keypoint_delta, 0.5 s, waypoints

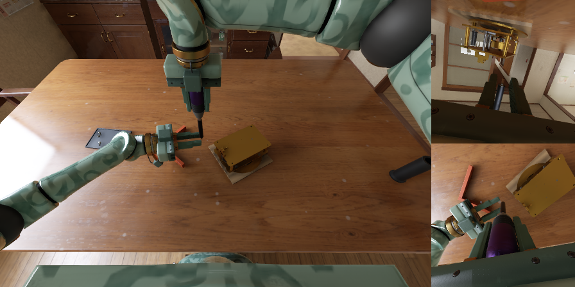R -45 294 322, 0 100 0, 100 0 0, 34. L -60 433 320, 97 11 22, -22 0 98, 22. Base. Head 0 55. Camera 535, 0 82 57, 100 0 0

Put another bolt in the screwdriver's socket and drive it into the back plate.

R516488501533501500465501500 L454488502500515494490548499 B500500500
